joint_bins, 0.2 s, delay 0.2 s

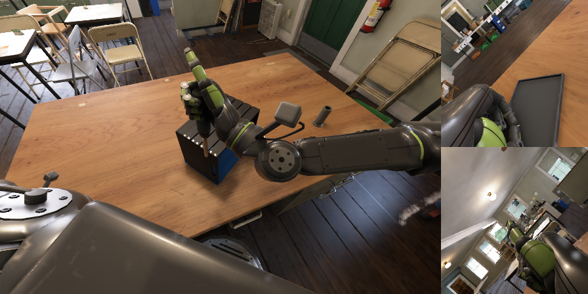R joints 91 16 -98 129 150 44 19, 284 201 431, -34 93 12, 93 32 18, 0, tips 64 95 80, 22 34 63, 6 32 58, -12 29 54, -28 41 70. L joints 45 108 -123 109 24 -57 166, -2 656 -1, -7 15 -99, 41 -89 -17, 0, tips 17 -39 106, 19 -53 108, 6 -43 74, -10 -40 66, -22 -39 59. Torso joints 410. Base. Camera 89 27 610, 56 20 -80, 35 -94 0

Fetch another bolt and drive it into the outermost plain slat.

128 128 128 128 128 128 128 0 128 128 128 128 128 128 128 128 128 128 128 128 128 128 128 128 128 128 128 128 128 128 0 128 128 128 128 128 128 128 128 125 128 128 126 128 127 126 128 128 128 128
